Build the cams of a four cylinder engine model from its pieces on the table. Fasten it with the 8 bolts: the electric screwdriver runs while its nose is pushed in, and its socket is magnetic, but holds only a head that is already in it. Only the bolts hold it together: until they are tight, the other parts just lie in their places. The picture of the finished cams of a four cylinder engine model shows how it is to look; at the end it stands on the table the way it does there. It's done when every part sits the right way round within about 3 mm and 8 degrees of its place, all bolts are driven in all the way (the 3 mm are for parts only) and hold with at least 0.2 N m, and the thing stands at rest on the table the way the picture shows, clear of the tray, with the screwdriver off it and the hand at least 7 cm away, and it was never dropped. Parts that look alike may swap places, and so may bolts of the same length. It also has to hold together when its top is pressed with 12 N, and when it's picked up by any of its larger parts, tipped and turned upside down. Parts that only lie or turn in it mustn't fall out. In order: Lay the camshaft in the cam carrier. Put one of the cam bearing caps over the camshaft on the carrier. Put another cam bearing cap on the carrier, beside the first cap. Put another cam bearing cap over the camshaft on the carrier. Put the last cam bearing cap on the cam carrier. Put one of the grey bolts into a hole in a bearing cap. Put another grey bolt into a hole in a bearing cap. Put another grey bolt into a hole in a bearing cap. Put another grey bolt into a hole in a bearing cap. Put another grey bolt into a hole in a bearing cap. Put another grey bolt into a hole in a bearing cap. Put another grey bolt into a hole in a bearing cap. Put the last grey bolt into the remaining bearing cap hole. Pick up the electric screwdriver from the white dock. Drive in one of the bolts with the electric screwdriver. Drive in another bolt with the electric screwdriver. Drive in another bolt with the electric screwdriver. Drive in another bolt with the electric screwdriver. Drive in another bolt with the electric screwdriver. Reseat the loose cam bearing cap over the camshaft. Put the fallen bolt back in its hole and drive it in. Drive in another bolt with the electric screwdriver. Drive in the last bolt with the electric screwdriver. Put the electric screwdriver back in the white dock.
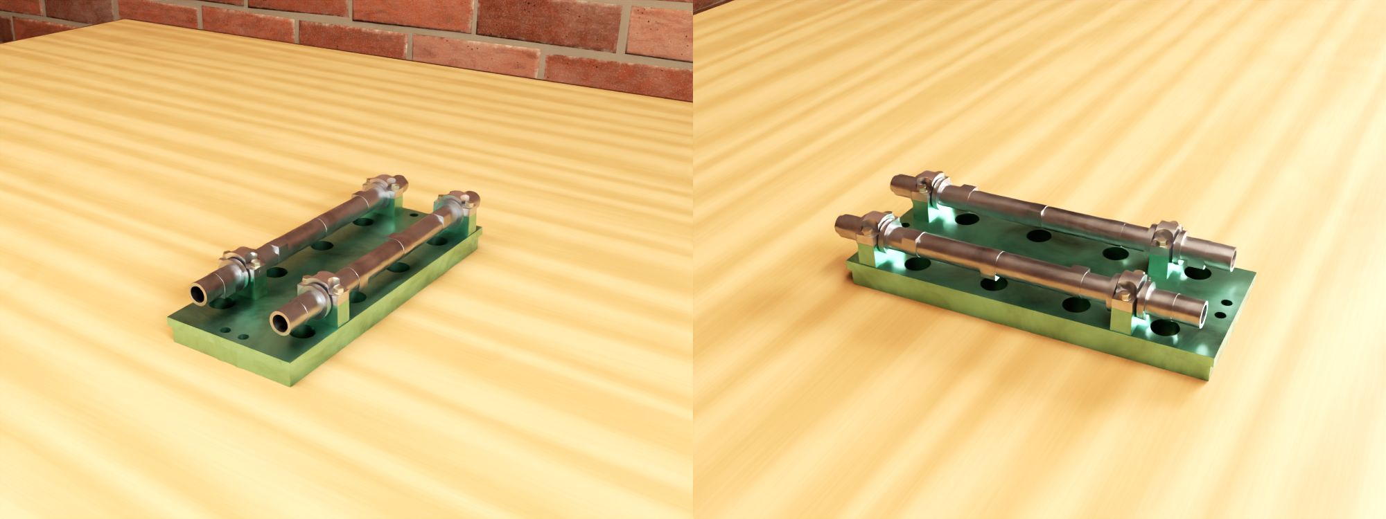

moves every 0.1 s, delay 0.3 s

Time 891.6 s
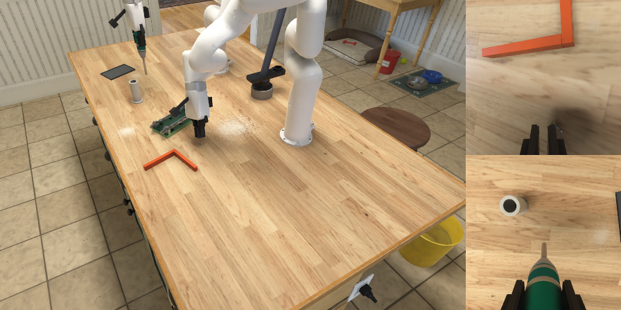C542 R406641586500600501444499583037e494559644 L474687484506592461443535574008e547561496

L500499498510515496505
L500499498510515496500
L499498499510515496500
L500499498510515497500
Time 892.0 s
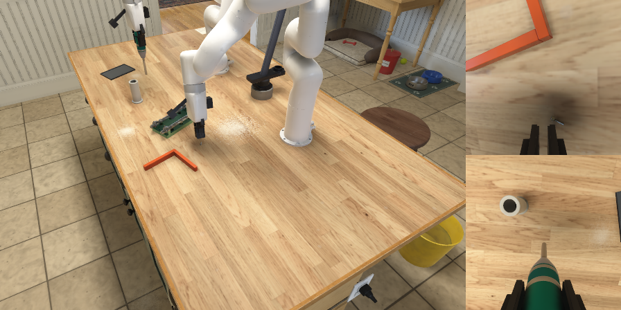C542 R406641586500600501444499583037e494559644 L474687483506596473464527589008e550560495

L500499498510515498497
L501499498510515498500
L500499499510515498500
L499498499510515499500
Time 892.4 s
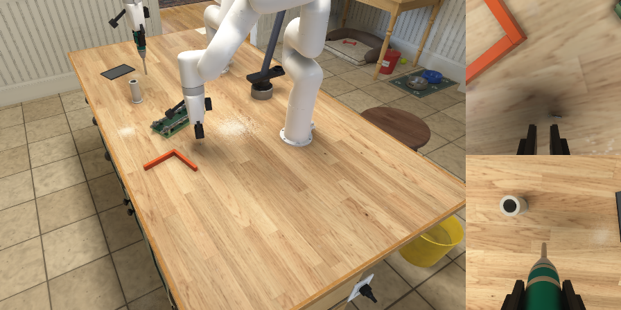C542 R406641586500600501444499583037e494559644 L474686483507599487487514598013e551560494

L500499498510515500500
L500499498510515500500
L500499498510515501500
L500499498510515502500
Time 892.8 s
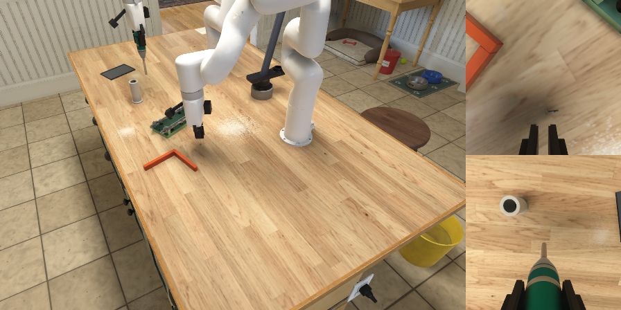C542 R406641586500600501444499583037e494559644 L474686482508600500510499600010e551560493

L500498498510516502505
L500498498510515502500
L500498498510515503500
L500498498510515504500
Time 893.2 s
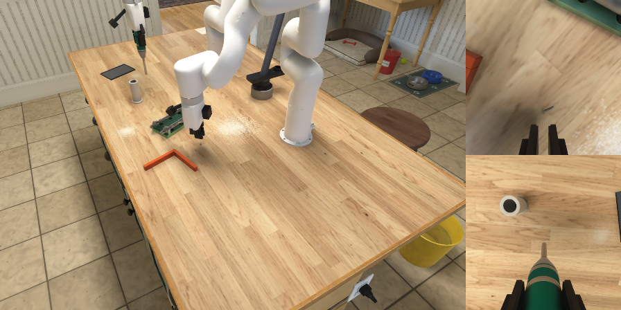C542 R406641586500600501444499583037e494559644 L474685481507599513532485593010e551560492

L499498499510515504497
L500499498510514504500
L500499498510515505500
L500498497510514507500
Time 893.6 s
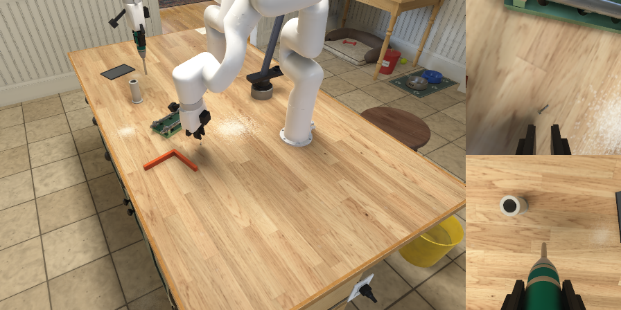C542 R406641586500600501444499583037e494559644 L474684480507596526554474580015e549560491

L501498499510514507500
L500498498510514507500
L499498498510513507500
L500499498510513507500
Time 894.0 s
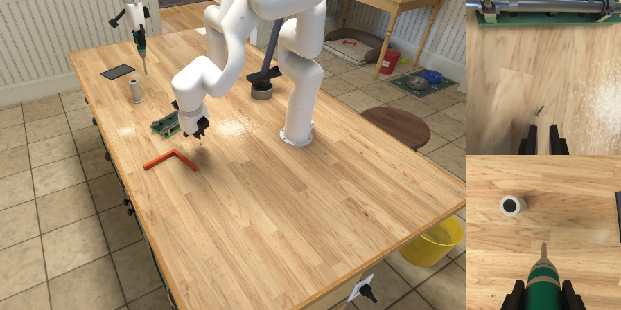C542 R406641586500600501444499583037e494559644 L474684480506592539572469562012e547561488

L500498498510513508500
L500498498510513509500
L500498498510512510500
L500498498509512510500
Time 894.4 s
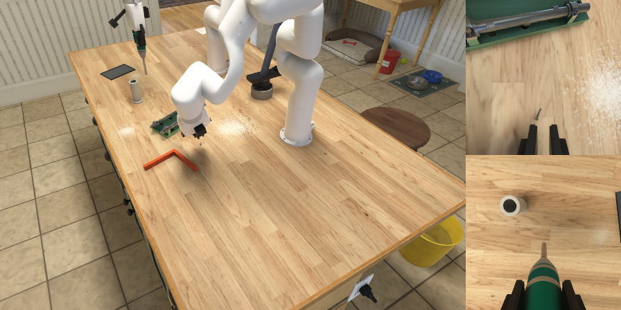C542 R406641586500600501444499583037e494559644 L473683479505586551587471541012e545562485

L501499498509512510500
L500498498509511511500
L500499499509510511500
L499501500508510510500
